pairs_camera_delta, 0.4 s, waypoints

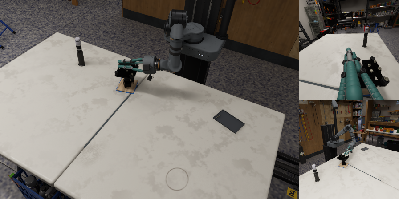R -162 -199 1450, -97 -5 22, 9 -99 15, 14. Base. Camera 1098, 4 -71 -71

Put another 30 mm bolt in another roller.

position x=-18 y=+7 z=+15 rotation rx=-5.8 ry=-1.6 rz=+3.5 grip=-14
